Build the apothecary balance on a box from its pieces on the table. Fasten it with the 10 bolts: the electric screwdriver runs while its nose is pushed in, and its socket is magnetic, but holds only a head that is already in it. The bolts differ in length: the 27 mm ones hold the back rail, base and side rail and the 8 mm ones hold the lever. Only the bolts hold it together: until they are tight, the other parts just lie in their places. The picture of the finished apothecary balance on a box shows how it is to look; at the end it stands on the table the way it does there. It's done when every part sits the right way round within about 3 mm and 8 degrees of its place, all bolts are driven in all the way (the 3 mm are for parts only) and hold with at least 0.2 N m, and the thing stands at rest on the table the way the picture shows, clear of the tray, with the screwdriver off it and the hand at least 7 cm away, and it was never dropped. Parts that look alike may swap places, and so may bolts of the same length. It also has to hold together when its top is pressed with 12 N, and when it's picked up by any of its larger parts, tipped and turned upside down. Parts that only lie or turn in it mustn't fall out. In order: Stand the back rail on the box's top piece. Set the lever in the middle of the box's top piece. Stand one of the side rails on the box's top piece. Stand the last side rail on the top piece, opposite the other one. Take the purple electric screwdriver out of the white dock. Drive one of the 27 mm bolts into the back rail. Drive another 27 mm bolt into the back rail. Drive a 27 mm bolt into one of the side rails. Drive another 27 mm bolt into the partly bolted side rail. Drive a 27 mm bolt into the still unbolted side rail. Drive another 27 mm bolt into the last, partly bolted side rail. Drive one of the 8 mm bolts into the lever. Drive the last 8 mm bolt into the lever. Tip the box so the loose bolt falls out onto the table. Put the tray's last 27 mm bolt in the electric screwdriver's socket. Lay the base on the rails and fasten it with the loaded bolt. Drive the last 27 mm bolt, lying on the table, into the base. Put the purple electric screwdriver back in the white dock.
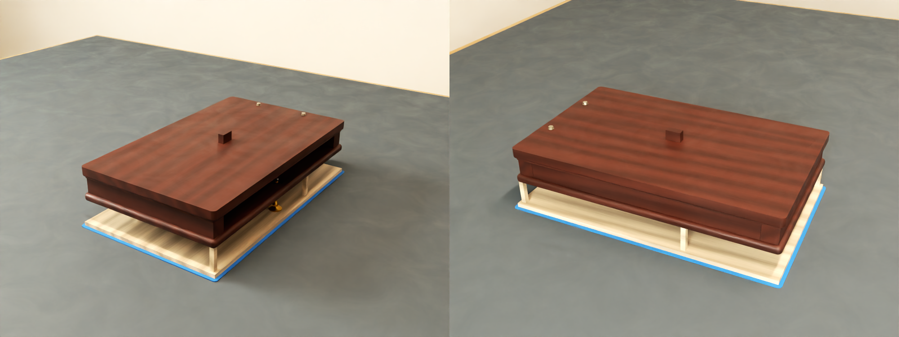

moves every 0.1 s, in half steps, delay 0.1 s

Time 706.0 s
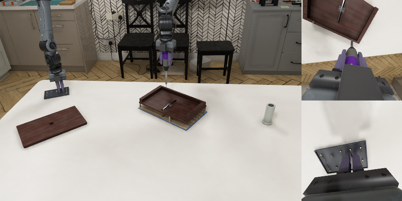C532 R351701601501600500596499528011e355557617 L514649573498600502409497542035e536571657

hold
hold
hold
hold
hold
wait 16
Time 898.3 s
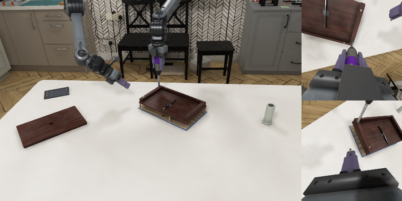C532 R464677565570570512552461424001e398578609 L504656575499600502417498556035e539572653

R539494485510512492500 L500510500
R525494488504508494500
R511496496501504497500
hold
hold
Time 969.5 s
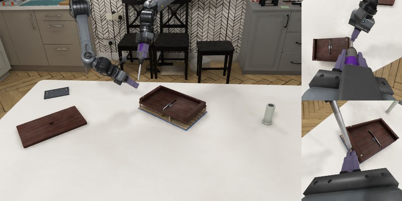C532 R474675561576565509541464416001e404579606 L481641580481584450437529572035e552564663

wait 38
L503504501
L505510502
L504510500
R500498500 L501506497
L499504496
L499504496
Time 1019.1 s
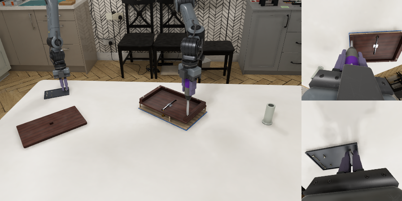C532 R357700602507597477596500529011e362557629 L536653504499600502439497579035e538573589

hold
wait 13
L500504500
L500508500
L500510500
L500508500
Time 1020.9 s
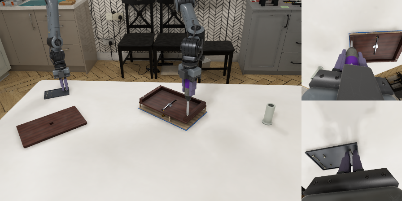C532 R357700602507597477596500529011e362557629 L536654504499600503439497579035e538573589

hold
hold
hold
hold
L501508502
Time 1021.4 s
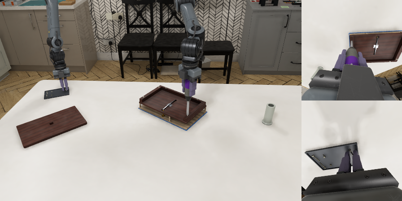C532 R357700602507597477596500529011e362557629 L536654504499600503439497579035e538573588

L501510502
hold
L499510503
R500500500500500500488
L499510503497500499500
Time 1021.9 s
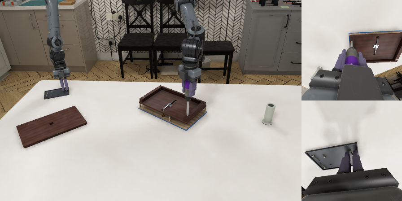C532 R357700602507597477596499529011e362557629 L536654504499600503439497579035e538573588

hold
L501510502
hold
R498500501
hold
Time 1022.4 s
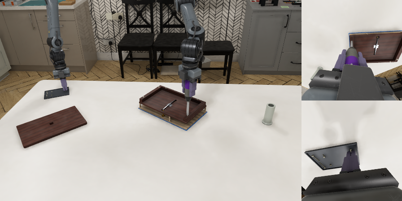C532 R357700602507597477596499529000e362557629 L536654504499600503439497579035e538573588

L501512502
hold
hold
hold
hold
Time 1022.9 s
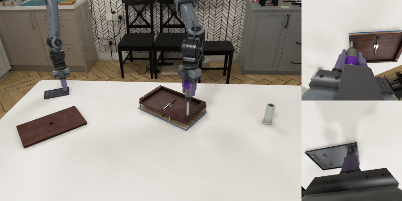C532 R357700602507597477596499529001e362557629 L536654504499600503439497579035e538572588

hold
hold
hold
hold
hold
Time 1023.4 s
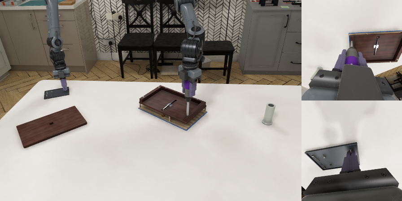C532 R357700602507597477596499529001e362557629 L536655504499600503439497579035e538572588

hold
hold
L499512503
hold
hold
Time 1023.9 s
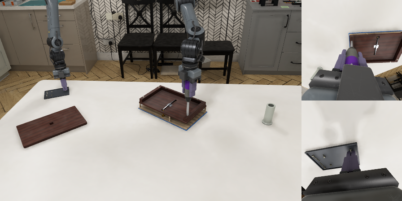C532 R357700602507597477596499529001e362557629 L536655504499600503439497579035e539572588

R498498501 L501510502
R498492501
R504484499
R512478493501502497500 L498512501
R521474483504506494500
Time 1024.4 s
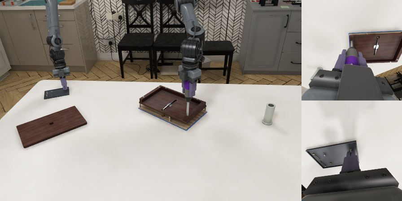C532 R358698602508597477596499529001e361555630 L536655504499600503439497579035e539572588

R535474469507512491500
R552476458511516485500e483490494
R567482450512518482500 L501510502
R573486446514520482500
R580484445516522481500 L501512502
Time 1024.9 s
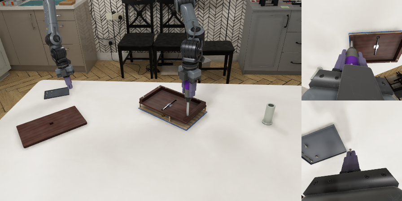C532 R371692591517597484598485514001e357552630 L536655504499600503439497579035e539573588

R581482443515522479500
R579480444515522479500
R580478441516522481500
R581480438516522481500
R581482438514522480500
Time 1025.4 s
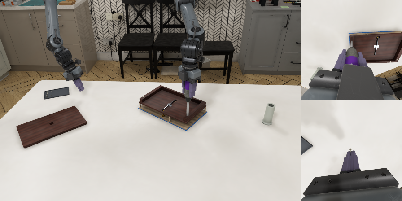C532 R394686575533594494594467490001e361558625 L536655504499600503439497579035e539573588

R578480442514522480500
R580478445516522481500
R583478444516522481500
R585480443514522480500 L501512502
R583482442514522480500
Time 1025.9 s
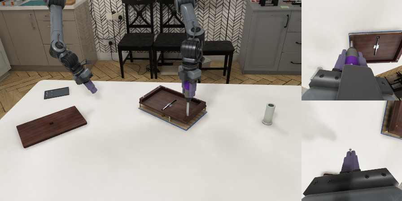C532 R417681559549587497581453465001e370567616 L536655504499600503439497579035e539573588

R580482441516522481500
R579482444516520481500
R580480445514520482500
R582478447514522482500
R583478444515522479500
